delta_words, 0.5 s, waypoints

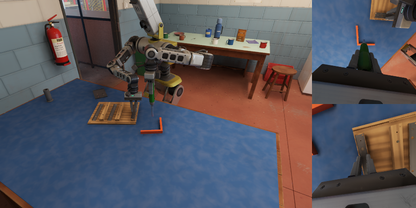R -154 685 975, 0 97 -24, -100 0 2, 15. L -27 467 846, 0 100 0, 19 0 98, 28. Base. Camera 734, 0 55 84, 100 1 0

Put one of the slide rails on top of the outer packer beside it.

R left 2 near 34 tipaway 1 L up 1 close 28 B500500500
